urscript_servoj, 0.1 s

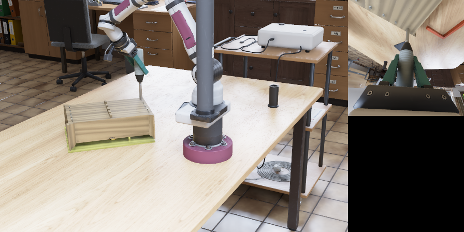R joints 1 24 101 -59 86 100, 349 -137 981, -20 -54 -82, 94 -34 0, 36. Camera -715 1460 1517, 47 -81 -35, -87 -49 -2
servoj([0.0169, 0.4140, 1.7546, -1.0362, 1.4960, 1.7419])
rq_move(139)

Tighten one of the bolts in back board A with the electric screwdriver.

servoj([0.0207, 0.4162, 1.7614, -1.0258, 1.4779, 1.7505])
rq_move(170)
